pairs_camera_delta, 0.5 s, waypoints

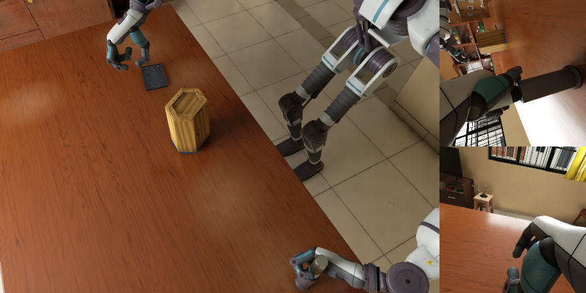R -270 -244 993, 13 79 60, -95 28 -17, 10, tips 24 37 133, 26 79 135, 9 55 92. L 194 356 818, -80 59 12, 45 73 -52, 0, tips 83 -119 97, 32 -67 107, 7 -59 96. Base. Camera 1008, 1 -55 -83

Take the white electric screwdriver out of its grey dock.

R: position x=+0 y=+0 z=+0 grip=+1 thumb thumb_x=+0 thumb_y=+0 thumb_z=+0 middle middle_x=+0 middle_y=+0 middle_z=+0 | L: position x=-1 y=+1 z=+1 rotation rx=+0.4 ry=+0.6 rz=-0.4 thumb thumb_x=+0 thumb_y=+0 thumb_z=+0 index index_x=+0 index_y=+3 index_z=-4 middle middle_x=+0 middle_y=+2 middle_z=-5 | base forward=+0 left=+0 turn_left=+0.0
